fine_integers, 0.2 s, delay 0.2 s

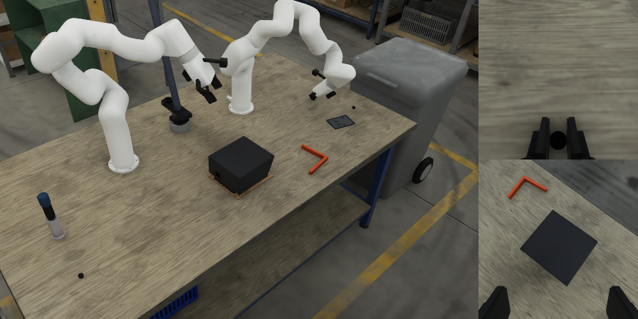R 359 -66 388, 41 34 -85, 64 -77 0, 89. L 247 671 31, -64 1 -77, 2 100 0, 16. Camera 1377 -847 1172, -57 50 -65, 66 75 1
35870,-6603,38826,-26818,-9773,-7687,8890,24668,67072,3108,-186,-24421,-117,1636

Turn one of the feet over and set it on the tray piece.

35900,-6469,38725,-26826,-9437,-7624,8900,24664,67073,3402,-184,-24422,-115,1049
